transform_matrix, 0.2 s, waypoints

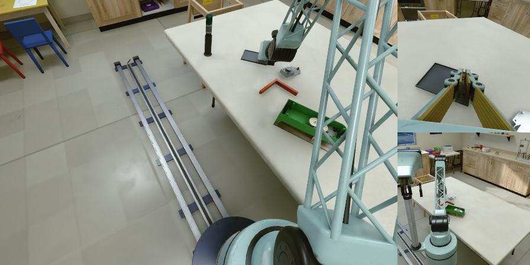R 1011 -114 40, 82 -8 -57, -10 -99 0, 6. Base. Head 2 57. Camera 50 213 663, 55 2 -84, 4 -100 0
matrix: 0.566 -0.101 0.818 1.011 -0.058 -0.995 -0.083 -0.114 0.822 0.000 -0.569 0.040; gripper: 0.006
base: 0.000 0.000 0.000
head: 0.043 0.989

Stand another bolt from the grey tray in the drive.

matrix: 0.564 -0.178 0.807 1.006 -0.164 -0.981 -0.102 -0.120 0.810 -0.075 -0.582 0.070; gripper: 0.004
